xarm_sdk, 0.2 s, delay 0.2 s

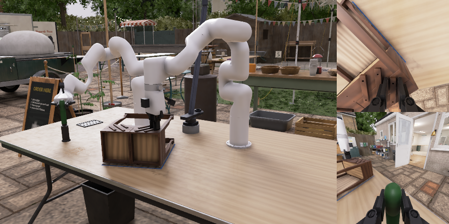R 503 -503 198, 64 76 -12, 77 -64 0, 29. L 482 131 183, 0 0 -100, 28 96 0, 19. Camera 1466 958 544, -77 -59 -23, -60 80 -3
right.set_servo_cartesian([502.7, -502.7, 198.4, 179.7, -82.9, 50.5])
right.set_gripper_position(279)
left.set_servo_cartesian([482.1, 130.7, 183.3, -180.0, -0.1, 163.5])
left.set_gripper_position(185)

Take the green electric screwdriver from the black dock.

right.set_servo_cartesian([503.1, -504.3, 248.7, 178.8, -82.9, 51.4])
right.set_gripper_position(1)
left.set_servo_cartesian([482.6, 116.8, 232.3, -176.8, 0.2, 170.0])
left.set_gripper_position(557)
